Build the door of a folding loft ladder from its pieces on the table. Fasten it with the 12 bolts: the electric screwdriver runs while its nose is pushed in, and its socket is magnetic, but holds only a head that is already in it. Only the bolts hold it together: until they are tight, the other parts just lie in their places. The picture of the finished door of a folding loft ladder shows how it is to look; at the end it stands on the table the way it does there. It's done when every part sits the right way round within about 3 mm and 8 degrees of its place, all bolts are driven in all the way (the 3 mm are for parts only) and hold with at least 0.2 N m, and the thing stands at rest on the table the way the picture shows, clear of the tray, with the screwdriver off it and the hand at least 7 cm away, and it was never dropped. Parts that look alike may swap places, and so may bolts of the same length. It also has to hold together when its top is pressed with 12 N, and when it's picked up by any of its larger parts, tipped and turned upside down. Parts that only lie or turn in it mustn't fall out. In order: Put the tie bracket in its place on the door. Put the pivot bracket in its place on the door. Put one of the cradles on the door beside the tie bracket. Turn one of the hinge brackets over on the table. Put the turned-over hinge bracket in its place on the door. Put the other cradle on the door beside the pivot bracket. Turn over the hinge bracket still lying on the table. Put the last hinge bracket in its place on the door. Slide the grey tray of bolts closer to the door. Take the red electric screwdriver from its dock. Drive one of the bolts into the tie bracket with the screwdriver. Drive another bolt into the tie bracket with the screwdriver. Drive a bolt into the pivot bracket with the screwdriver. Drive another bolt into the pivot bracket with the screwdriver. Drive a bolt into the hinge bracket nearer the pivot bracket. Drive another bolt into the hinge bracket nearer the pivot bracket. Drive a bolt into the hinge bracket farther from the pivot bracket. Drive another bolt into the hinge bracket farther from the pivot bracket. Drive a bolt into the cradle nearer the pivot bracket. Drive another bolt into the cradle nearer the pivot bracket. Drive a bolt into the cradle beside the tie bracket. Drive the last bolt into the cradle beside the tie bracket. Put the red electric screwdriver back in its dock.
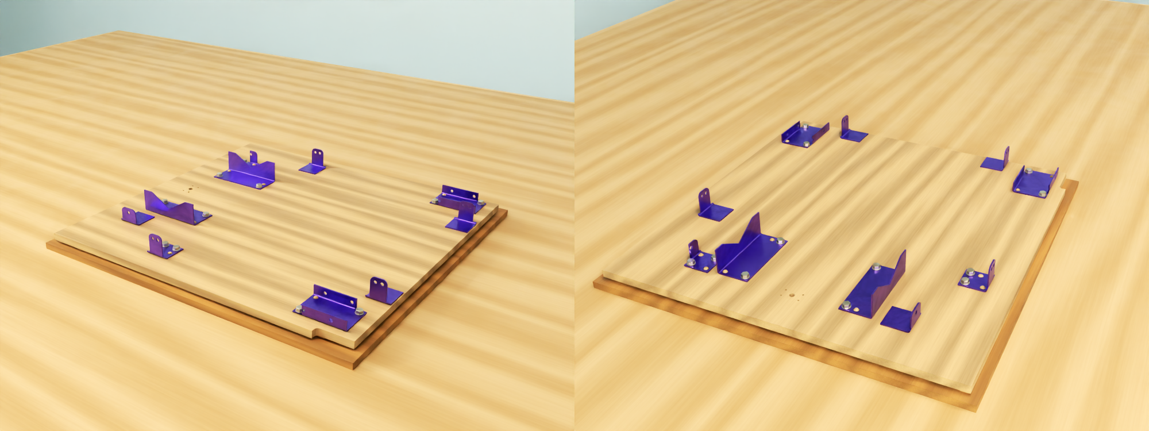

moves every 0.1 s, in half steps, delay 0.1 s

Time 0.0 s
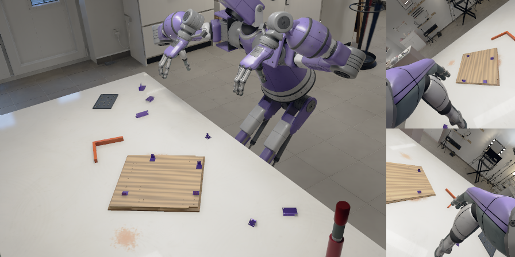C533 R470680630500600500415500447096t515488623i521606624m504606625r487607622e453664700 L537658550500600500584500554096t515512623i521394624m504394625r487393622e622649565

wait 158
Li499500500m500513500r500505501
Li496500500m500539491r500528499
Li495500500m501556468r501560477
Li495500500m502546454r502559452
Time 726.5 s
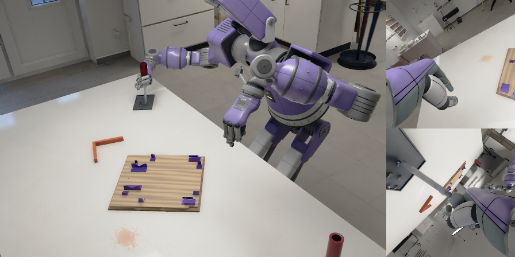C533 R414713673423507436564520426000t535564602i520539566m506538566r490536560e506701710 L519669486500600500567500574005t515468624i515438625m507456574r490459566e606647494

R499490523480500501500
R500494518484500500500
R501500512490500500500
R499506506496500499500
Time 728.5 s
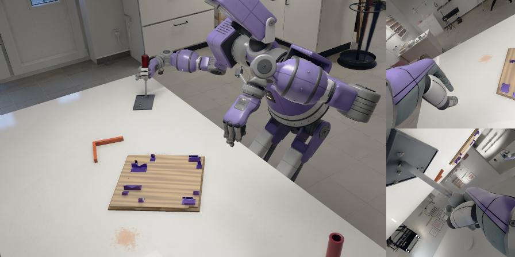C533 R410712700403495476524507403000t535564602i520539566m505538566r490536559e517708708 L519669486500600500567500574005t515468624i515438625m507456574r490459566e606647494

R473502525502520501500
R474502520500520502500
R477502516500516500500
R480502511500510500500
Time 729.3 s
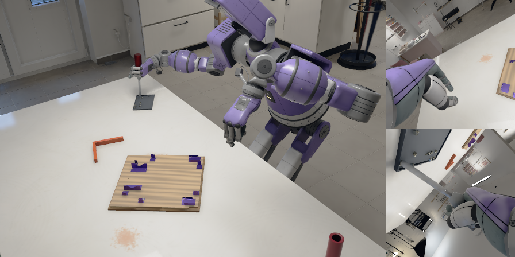C533 R401713708400496494505507400000t535564602i520539566m505538566r490536559e514709707 L519669486500600500567500574005t515468624i515438625m507456574r490459566e606647494

R494498499
R498496499
R503490497501498504500
R513488493504490507500
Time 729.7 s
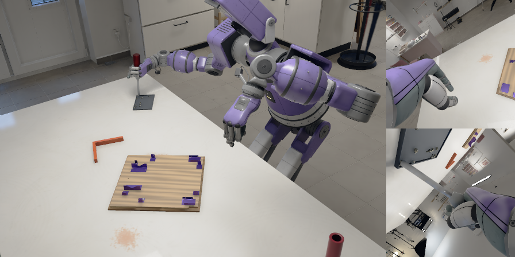C533 R399712708400496494505507400000t535564602i520539566m506538566r490536559e513708707 L519669486500600500567500574005t515468624i515438625m507456574r490459566e606647494

R527488482512474516500
R537492473518462523500
R544496467522454526500m499508495
R546500467524450525500r500508495
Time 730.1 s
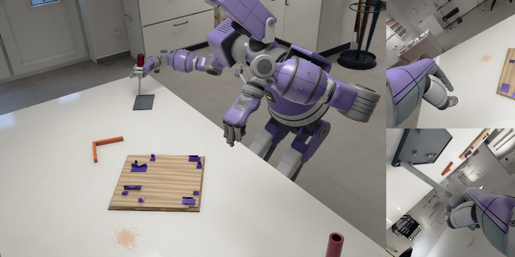C533 R405710704403487478520516403000t535564602i520539566m506538566r490536559e512708707 L519669486500600500567500574005t515468624i515438625m507456574r490459566e606647494

R548504466529450526500
R548512466533452525500
R548516468534454523500
R548520468538454522500
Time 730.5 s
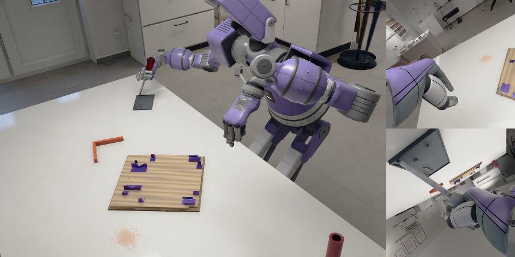C533 R415711695421477444545540420000t535564602i520539566m505538566r491536560e507703709 L519669486500600500567500574005t515468624i515438625m507456574r490459566e606647494

R546526469539456520500m500508494
R543530472541460519500r499508494
R538528477539466516500e511474520
R531522483532474513500
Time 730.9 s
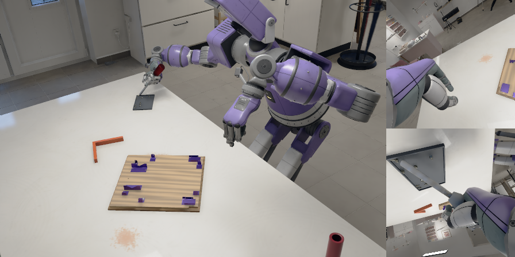C533 R426717688445486418556567451000t535564602i520539566m505538566r491536560e506699711 L519669486500600500567500574005t515468624i515438625m507456574r490459566e606647494

R520516489523482509500m501508494
R513512493518490506500
R511512493517492504500
R513514493517492504500
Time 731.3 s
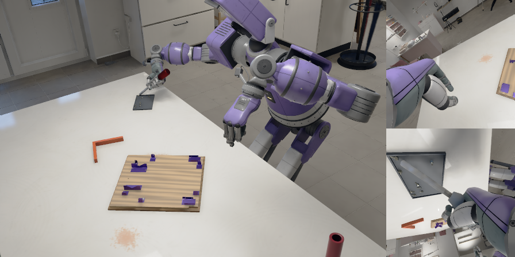C533 R431722685458497409556578472000t535564602i520539566m506538566r490536560e508696714 L519669486500600500567500574005t515468624i515438625m507456574r490459566e606648494

R511512493517492502500
R511514493517492502500
R511512493517492504500
R511512493517492504500
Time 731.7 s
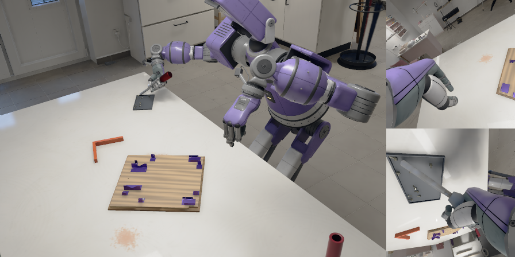C533 R433725683463507407555582485000t535564602i520539566m506538566r490536560e510695715 L519669486500600500567500574005t515468624i515438625m507456574r490459566e606648494

R511512493517492504500
R511512493515492505500m499508495
R509510494513494505500
R505506497511496502500
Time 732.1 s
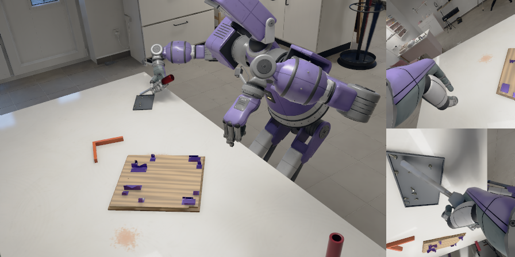C533 R436728682468516407552586497000t535564602i520539566m506538566r490536560e512695716 L519669486500600500567500574005t515468624i515438625m507456574r490459566e606648494

R504504499506498501500
Rm500508494
hold
hold
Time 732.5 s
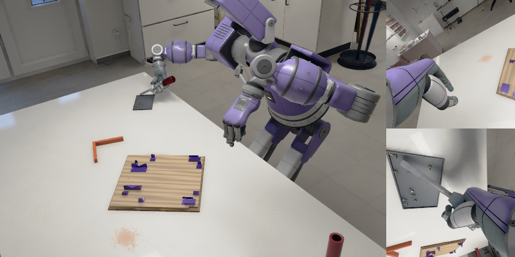C533 R437729681470520407550586502000t535564602i520539566m505538566r490536560e513694716 L519669486500600500567500574005t515468624i515438625m507456574r490459566e606648494

R500498500
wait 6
Rm501508494
hold
hold
hold
hold
Ri500506493
hold
Rm499508494
hold
hold
Rr499508494
hold
Ri501506493
hold
hold
hold
hold
hold
Rm501508494
hold
hold
hold
hold
hold
R498504500502500501500
R499510502503500503500m499508494
